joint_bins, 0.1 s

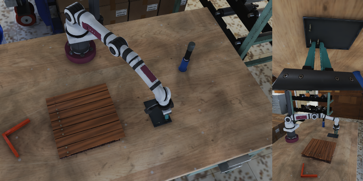R joints -26 80 28 -8 78 -91, 517 311 17, -1 25 -97, -100 0 1, 12. Camera 1003 -117 1210, -47 24 -85, 32 94 8

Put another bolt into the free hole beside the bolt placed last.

128 128 128 128 128 128 0
